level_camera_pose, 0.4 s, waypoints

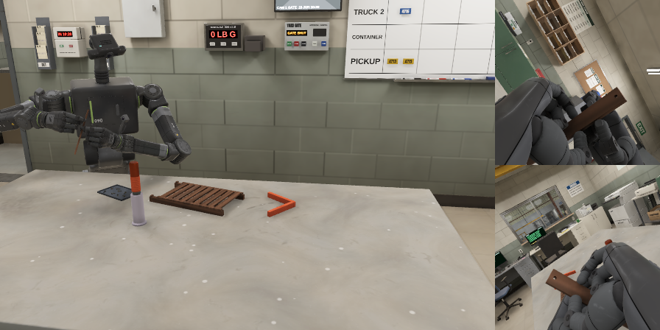R -600 331 1553, 89 27 37, 44 -25 -87, 7, tips 17 31 106, 18 63 107, 6 45 63, -10 43 56, -22 42 51. L -622 352 1535, -85 -35 -39, -48 22 85, 9, tips 17 -30 107, 18 -64 108, 7 -44 74, -10 -40 66, -21 -39 59. Base. Camera 618, 0 31 95, 100 1 0
R350583638589527537544475413007t500500500i500500500m500500500r500500500l500500500 L344588634415465461452522585009t500500500i500500500m500500500r500500500l500500500 B500500500

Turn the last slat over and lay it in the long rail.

R350583638589527537544475413000t500507496i501494497r499500499l501499501 L345588634415465461452522585000t500496498i501508497m500500497r500500497l500500497
